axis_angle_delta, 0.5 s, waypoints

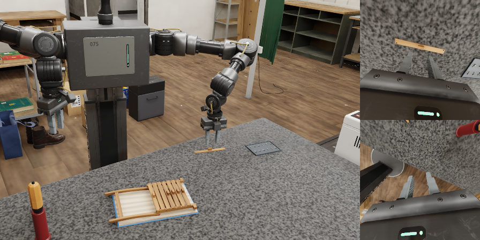R 450 -241 272, -1 0 -100, 81 -59 0, 32. L 345 422 61, 0 0 -100, 5 100 0, 38. Base. Camera 1549 -213 829, -84 33 -44, 34 94 5

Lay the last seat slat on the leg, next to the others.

right position: 0.0 0.0 0.0
left position: -1.2 0.1 -4.3
base: 0.0 0.0 0.0
